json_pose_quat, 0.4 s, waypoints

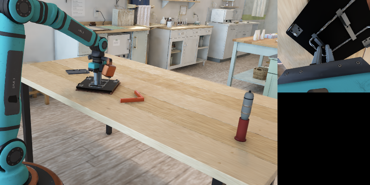R 662 109 805, 0 0 -100, 100 10 0, 14. Base. Camera -366 -1097 1297, 72 62 -32, 67 -74 7
{"arm": {"position": [0.662, 0.109, 0.805], "rotation": [0.002, 0.671, 0.742, 0.000], "gripper": 0.014}, "base": [0.000, 0.000, 0.000]}

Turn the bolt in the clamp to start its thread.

{"arm": {"position": [0.666, 0.112, 0.806], "rotation": [0.001, 0.387, 0.922, -0.001]}}
